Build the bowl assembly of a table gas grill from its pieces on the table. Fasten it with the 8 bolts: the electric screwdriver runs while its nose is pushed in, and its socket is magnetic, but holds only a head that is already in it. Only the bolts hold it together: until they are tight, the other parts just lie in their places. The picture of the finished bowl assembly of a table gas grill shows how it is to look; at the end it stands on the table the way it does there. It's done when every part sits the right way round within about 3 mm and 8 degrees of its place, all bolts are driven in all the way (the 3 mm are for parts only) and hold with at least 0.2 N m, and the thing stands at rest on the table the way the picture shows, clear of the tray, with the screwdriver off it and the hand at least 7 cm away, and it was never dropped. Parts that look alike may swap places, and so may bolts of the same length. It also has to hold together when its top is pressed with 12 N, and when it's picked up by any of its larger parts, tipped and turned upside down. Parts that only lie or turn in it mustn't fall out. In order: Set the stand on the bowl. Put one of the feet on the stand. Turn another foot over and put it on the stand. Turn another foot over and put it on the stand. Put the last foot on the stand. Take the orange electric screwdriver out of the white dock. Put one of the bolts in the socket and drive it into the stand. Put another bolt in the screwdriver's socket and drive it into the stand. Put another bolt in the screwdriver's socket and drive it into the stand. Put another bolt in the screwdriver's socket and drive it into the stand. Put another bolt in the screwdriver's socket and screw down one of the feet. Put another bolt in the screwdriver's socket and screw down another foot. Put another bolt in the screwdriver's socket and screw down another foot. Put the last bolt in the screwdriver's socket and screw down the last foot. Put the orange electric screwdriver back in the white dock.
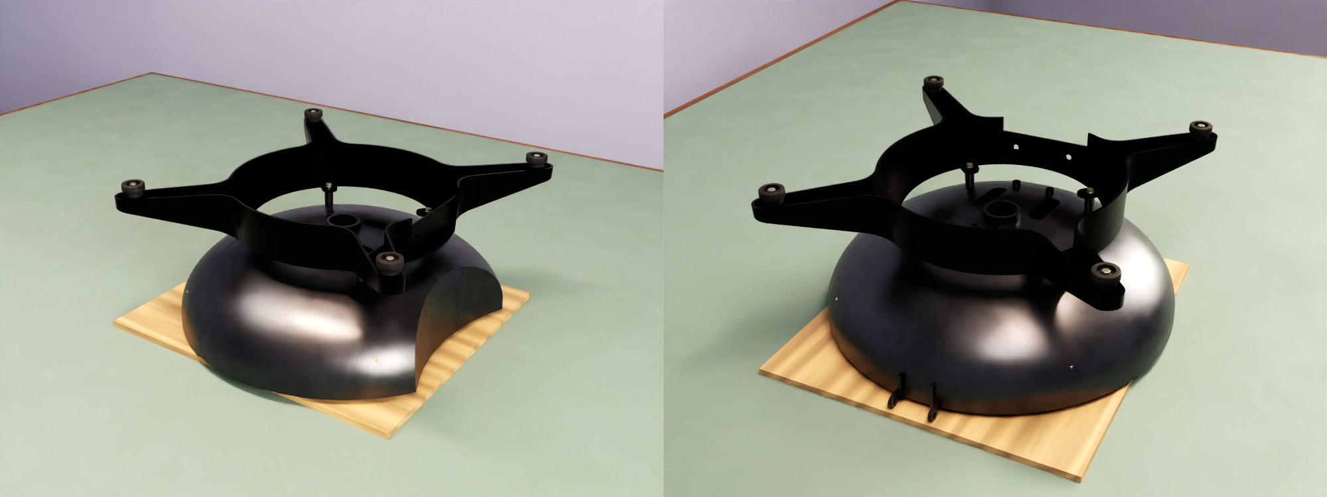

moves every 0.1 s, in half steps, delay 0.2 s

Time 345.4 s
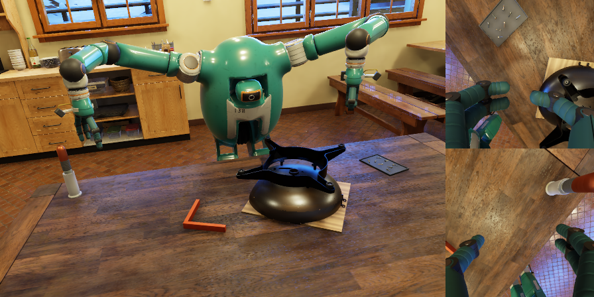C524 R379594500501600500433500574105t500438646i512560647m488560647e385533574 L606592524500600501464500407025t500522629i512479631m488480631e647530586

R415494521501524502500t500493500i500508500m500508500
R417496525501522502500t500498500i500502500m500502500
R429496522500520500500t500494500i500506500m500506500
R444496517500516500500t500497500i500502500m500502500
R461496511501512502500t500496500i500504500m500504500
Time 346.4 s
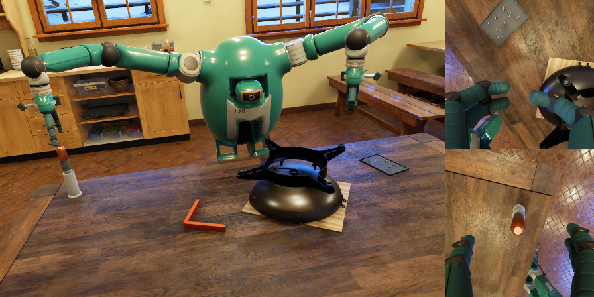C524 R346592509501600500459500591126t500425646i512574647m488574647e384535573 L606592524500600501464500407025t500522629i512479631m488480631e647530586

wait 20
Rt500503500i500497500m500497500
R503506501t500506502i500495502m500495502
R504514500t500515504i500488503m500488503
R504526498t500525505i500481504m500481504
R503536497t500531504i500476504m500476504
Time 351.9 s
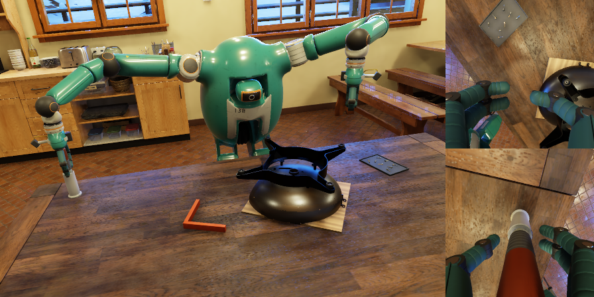C524 R348624509500600500460500592056t500463645i512536646m488536647e383545571 L606592524500600501464500407025t500522629i512479631m488480631e647530586

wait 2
Rt500502500i500499500m500498500
Rt500505500i500495500m500495500
Rt500505500m500495500
Rt500505500i500495500m500495500
Rt500505500i500495500m500495500
Rt500505500i500495500m500495500
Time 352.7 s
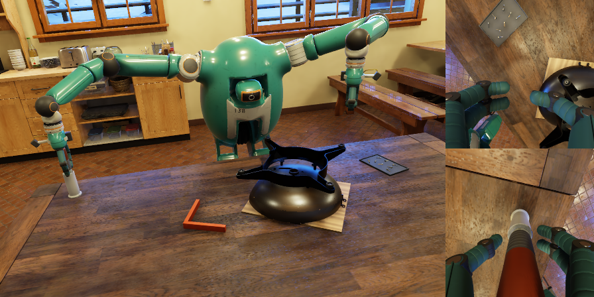C524 R348624509500600500460500592048t500467646i512532646m488532647e383545571 L606592524500600501464500407025t500522629i512479631m488480631e647530586

Rt500505500i500495500m500495500
Rt500505500i500495500m500495500
Rt500505500i500495500m500495500
Rt500505500i500495500m500495500
Rt500505500i500495500m500495500
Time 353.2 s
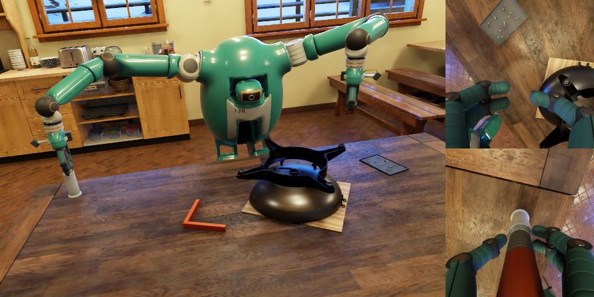C524 R348624509500600500460500592033t500474646i512525646m488525647e383545571 L606592524500600501464500407025t500522629i512479631m488480631e647530586

Rt500505500i500496500m500495500
Rt500501500i500496500m500495500
Rt500499500i500495500m500499500
R498502501t500503499i500499500m500498499
Rt500517494i500491497m500489496
Rt500529486i500482492m500480491
Rt500534482i500476489m500475489
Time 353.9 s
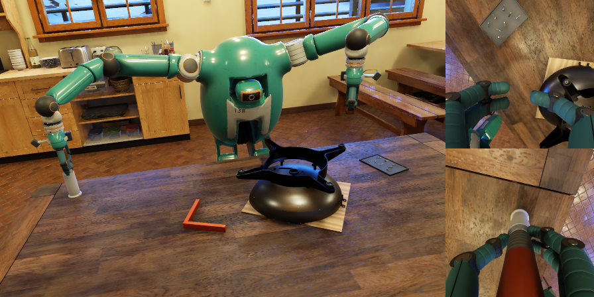C524 R348624509500600500460500592024t500477646i512518647m488519647e383545571 L606592524500600501464500407025t500522629i512479631m488480631e647530586

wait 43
Rt500527487i500482493m500481493
Rt500522490i500486494m500485494
Rt500519492i500488496m500487496
Rt500517493i500490496m500489496
Rt500516494i500491497m500490497
Rt500514495i500492497m500491497
Rt500513495m500492497
Rt500512496i500494498m500493498
hold
Rt500511496
Ri500494498m500494498
Rt500510496i500495498
hold
Rm500495498
Rt500511496i500494498m500494498
Rt500513496i500493498m500493498
Rt500514495m500492497
Ri500492497
Rt500513495i500493497
Rt500512496i500493498m500493498
Ri500494498
hold
hold
hold
Rt500511496
Rm500494498
hold
hold
hold
hold
hold
hold
hold
hold
hold
hold
hold
hold
hold
hold
hold
hold
hold
hold
hold
hold
hold
hold
hold
Rt500514494i500492497m500491497
Rt500520491i500487495m500487495
Rt500521491m500486495
Rt500521491i500486495
Rt500522491m500485495
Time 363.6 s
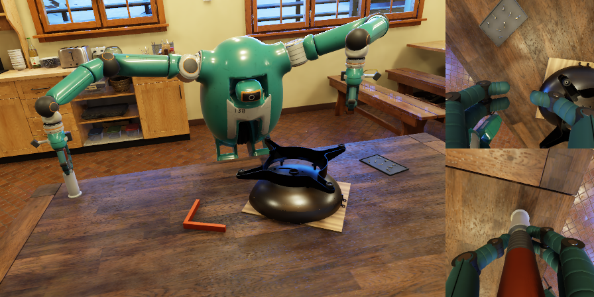C524 R348624509500600500460500592019t500480645i512517646m488517646e383545571 L606592524500600501464500407025t500522629i512479631m488480631e647530586

Rm500486495
Rt500521491i500487495
Rt500520491i500488495m500487495
Rt500519492
Ri500489496m500488496
hold
hold
hold
hold
Rt500518493
hold
hold
Rm500489496
hold
hold
hold
Ri500490496
hold
hold
hold
Ri500489496
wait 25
Lt500501500i500499500m500499500
R498488501 L503502501500504500500
R499470503 L505504502500508500500
R499440503 L510506502500514500500t500502500i500498500m500498500
R502418499t500517493 L514510502500520500500
R504404498 L516512501500522500500t500503500i500497500m500497500
R504400500i500490496 L518512501500524500500t500501500i500499500m500499500
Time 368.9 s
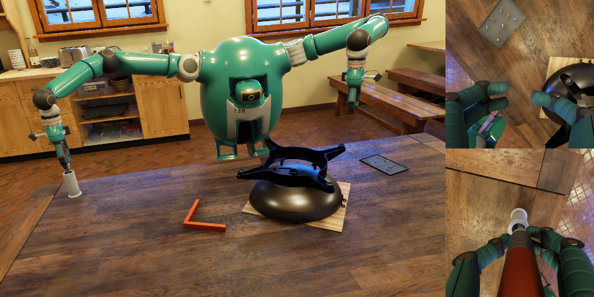C524 R347616509500600500460500592019t500481645i512517646m488517646e383542572 L607593524500600501457501410028t500523629i512478631m488478631e648530587

R518406501499494498500 L519510502500524500500t500503500i500497500m500497500
R537418503501490497500 L520512504500526500500t500501500i500499500m500499500
R558442502500484496500i500489496 L519514502500526500500t500504500i500496500m500496500
R577466500501478493500 L518512501500524500500t500501500i500499500m500499500
R586484500500476491500 L516512501500524500500t500504500i500496500m500496500
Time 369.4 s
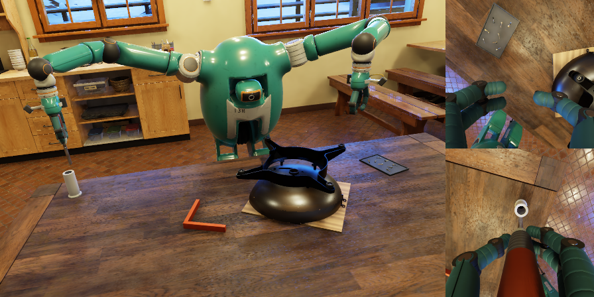C524 R353592509501600500455500589019t500481645i512517646m488517646e385532576 L612596524500600501437500422034t500526629i512475631m488475631e649532589

R587488502500476491500 L517512503500524500500t500501501i500499500m500499500
R585488503500476491500 L517512503500524500500t500505501i500496500m500495500
R587486502500476491500 L517512503500526500500t500501500i500499500m500499500
R588484499498476492500 L516512501500526500500t500504501i500495501m500495501
R587486497498478490500 L516510501500524500500t500500499i500499500m500500499
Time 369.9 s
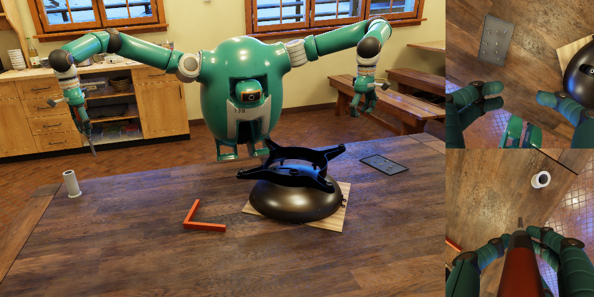C524 R376588510508600502436504577019t500481645i512517646m488517646e387524581 L617599525500600501421500439042t500531630i512471631m488471631e650533591

R585488498498478490500 L517512503500524500500t500504502i500495503m500495503
R586490500498476490500 L517514503500524500500t500503502
R587490502498476490500 L517512503498524501500t500504504i500495504m500495505
R586492500498476490500 L517512503498526501500i500498501m500499501
R588490499498476490500 L517512503500526500500t500504505i500497504m500497504
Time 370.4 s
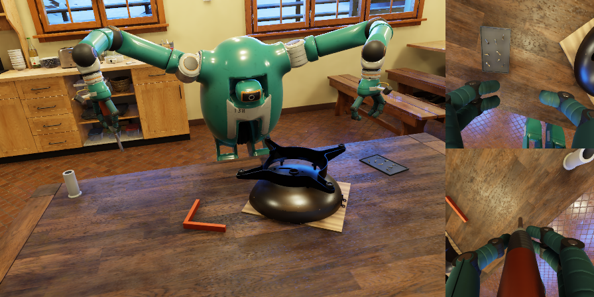C524 R400585510515599502421511561019t500481645i512517646m488517646e387521583 L621603525500600501409500459051t500534632i512466634m488466634e651534593

R589490501496476491500 L518512501500524500500t500502503i500500501m500500501
R587492502497476493500 L518510501500524500500t500504505i500496505m500496505
R588492499496476491500 L519512502499526498500t500502502i500500501m500500501
R586492500496476491500 L517512503499526498500t500504505i500496506m500496506e501496506
R587492502496478491500 L517512503500524500500t500502502i500500501m500500501
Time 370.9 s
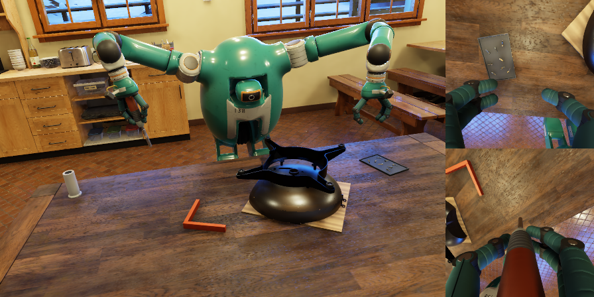C524 R424583510522597504411519541019t500481645i512517646m488517646e386525579 L626606526499600501402500481061t500539638i512462639m488462639e652535595

R589492501496478491500 L516510501500524500500t500502504i500496506m500496506
R590496498495476489500e506550447 L517514503500524500500t500499500i500499501m500499501
R590494498493476490500 L519510502500526500500t500502504i500496505m500496505e501502506
R587494502494478492500 L520510504500526500500t500502501i500500501m500500501
R585488503493478490500 L519506502498524501500t500505503i500496503m500496503
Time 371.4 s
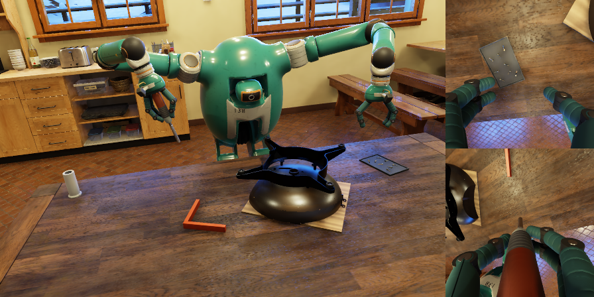C524 R448581510529596505406528520019t500481645i512517646m488517646e386537568 L631610527500600501400500505067t500542642i512458643m488458644e652536597

R585492503495478489500 L517516503500524500500t500502501i500499501m500499501
R586490500493478490500 L516514501500524500500t500504501i500496501m500496501
R586490500491478491500 L517512503500524500500t500501500i500499500m500499500
R589492501491476491500 L517512503500526500500t500504500i500496500m500496500
R593492501493476490500 L517512503500526500500t500501500i500499500m500498500
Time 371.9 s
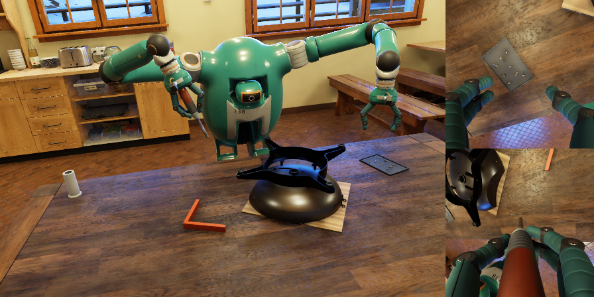C524 R471579510536593506407536498019t500481645i512517646m488517646e392549551 L635612527499600500404499528076t500547645i512454646m488454646e653536598

R590492500493478490500 L519512502500524500500t500505500i500495500m500495500
R587494502491480491500 L519514502500524500500t500501500i500499500m500499500
R585494503491480489500 L518514501499524498500t500505500i500495500m500495500
R587496502491478489500 L516512501499526498500t500501500i500499500m500499500
R590496500489478490500 L517512503500526500500t500505500i500495500m500495500
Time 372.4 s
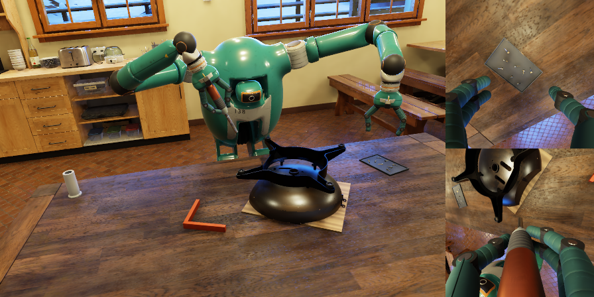C524 R495577511542590507413543476019t500481645i512517646m488517646e406555534 L640616528499600500413499550083t500551645i512450646m488450647e653537599

R590494500490480492500 L517512503500524500500t500501500i500499500m500499500
R591492502490480492500 L517512503500524500500t500505500i500495500m500495500
R589494503489478490500 L518510501500524500500t500501500i500499500m500499500
R578494502491480489500 L516508501500522500500t500504500i500496500m500496500
R564494499492486493500 L512506501500518500500t500501500i500499500m500499500
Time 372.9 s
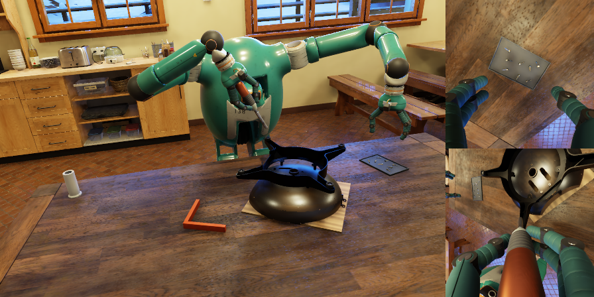C524 R520576511548587508423546455019t500481645i512517646m488517646e425559523 L645619528500600500427500569093t500556646i512446647m488446647e653538599

R544494500493490494500 L509506500500512500500t500503500i500497500m500497500
R526496499496494495500t500516493 L504504500500508500500
R513498499 L501502502500506500500
hold
hold
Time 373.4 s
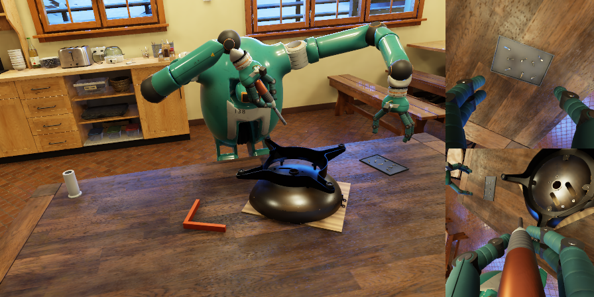C524 R533575511552585509432548445019t500481645i512517646m488517646e437560518 L647621529500600501437499578099t500559646i512443647m488443647e654539599

Rt500517493
hold
R500498500
hold
hold
Rt500516493
hold
hold
hold
Rt500517493
hold
hold
hold
hold
Rt500516493
hold
hold
hold
Rt500517493
hold
hold
hold
hold
Rt500516493
hold
hold
hold
hold
Rt500517493
hold
hold
hold
Rt500516493
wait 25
Lt500495500i500502500m500502500
L498504501500498500500t500487500i500511500m500510500
L497508503499496498500t500487500i500512500m500512500
L492514506499494498500i500512498m500512499
L488516508497490497500i500512491m500512492
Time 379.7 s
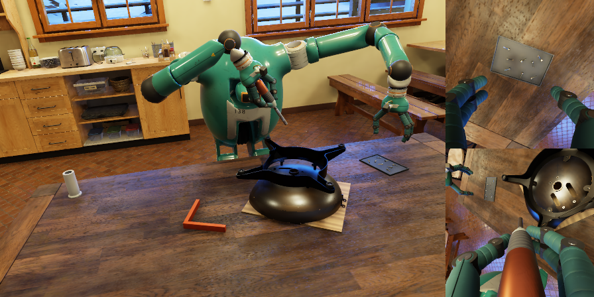C524 R533575511553585508432548445019t500481645i512517646m488517646e437560518 L647621529500600500437500577086t500551646i512448647m488448647e654539600

L486520509497490497500t500498498i500512486m500512487
L486520509497490497500t500496495i500512487m500512486
L486522509498488496500t500493491i500511492m500510491
L488522508498488496500t500490488i500511497m500510496
Rm500488496 L486526509497490497500t500489489i500510499m500510499
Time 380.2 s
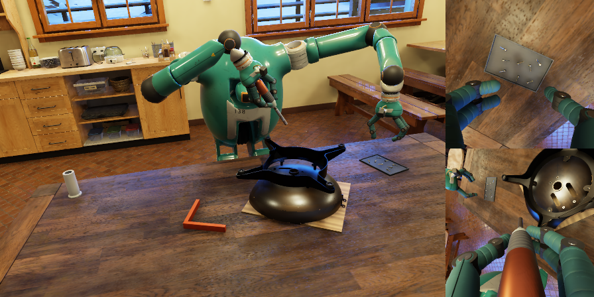C524 R533575511553585508432548445019t500481645i512517646m488517646e437560518 L644626531503600498430503571057t500543643i512469633m488468633e654540601

L486526509497490497500t500491492i500513499m500513499
L487530510497490497500t500493497i500511500m500512500
L487536510497490497500t500495499i500505500m500505500
L491540509497492499500t500495500i500504500m500505500
L496542506t500492500
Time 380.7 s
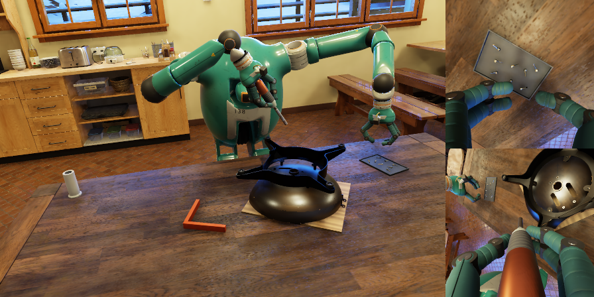C524 R533575511553585508432548445019t500481645i512517646m488517646e437560518 L640634533506600496424507564026t500528629i512485631m488484631e654541600

Rt500516494 L498538501t500492500i500501500m500501500e497508484
L500530500t500492497i500506497m500505497
L500514500t500487493i500511494m500511494
L500512504t500483489i500515491m500516491
Rt500515494m500489496 L501498497t500487492i500510494m500511494
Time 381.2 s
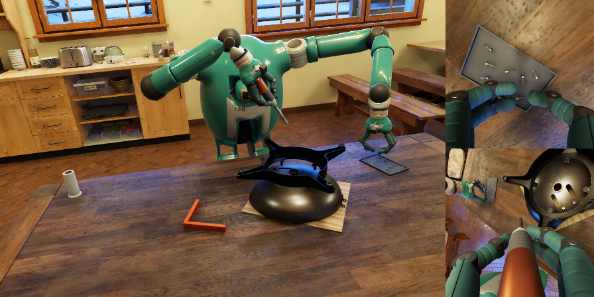C524 R533575511553585508432548445019t500481645i512517646m488517646e437558519 L640643534506600495422508562011t500517628i512489629m488489629e654543597

Lt500504506i500491505m500491505
Ri500490496
Rt500514494 L500500500500498500500
hold
hold
